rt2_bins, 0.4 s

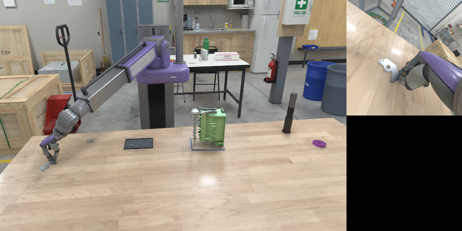R 639 -507 17, 0 0 -100, -23 -97 0, 2, tips 15 38 122, 24 56 121, 7 55 123, -8 29 71, -17 31 62. Base. Camera 1633 -29 659, -91 8 -42, 9 100 -1

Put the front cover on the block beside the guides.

0 129 128 131 128 128 128 255 128 128 128 128 128 128 128 128 128 128 128 127 128 128 128 128 128 128
